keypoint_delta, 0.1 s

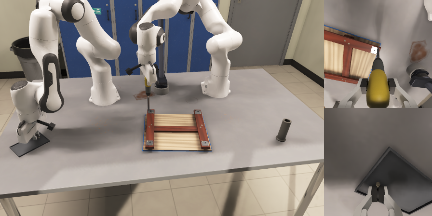R -597 800 948, 0 100 -1, -8 -1 -100, 2. L -62 597 1162, 1 100 1, -33 0 94, 34. Camera 1576, 1 55 84, 100 -2 0

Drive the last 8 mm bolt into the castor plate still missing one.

R500500500500500496500500504 L500500500511500468489499532
